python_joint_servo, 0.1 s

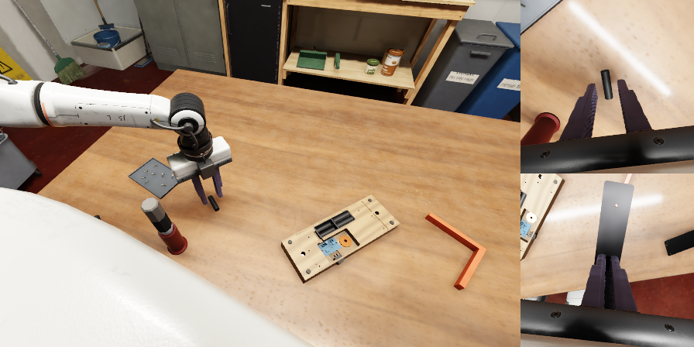R joints 91 58 -70 114 -81 108 64, 400 -268 264, 0 0 -100, -13 -99 0, 7. L joints 77 68 -97 115 -102 75 108, 386 317 42, 0 -1 -100, 86 -51 0, 32. Torso joints 350. Base. Head 28 50. Camera 138 36 554, 57 30 -77, 47 -88 0
right.servo_j([1.589, 1.020, -1.227, 1.984, -1.409, 1.892, 1.122])
right.gripper.move(0.007)
left.servo_j([1.342, 1.193, -1.685, 2.006, -1.788, 1.310, 1.880])
left.gripper.move(0.032)
torso.move(0.350)
base.move(0.000, 0.000, 0.000)
head.move(0.491, 0.874)

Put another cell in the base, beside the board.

right.gripper.move(0.000)
left.servo_j([1.329, 1.186, -1.690, 2.000, -1.800, 1.298, 1.885])
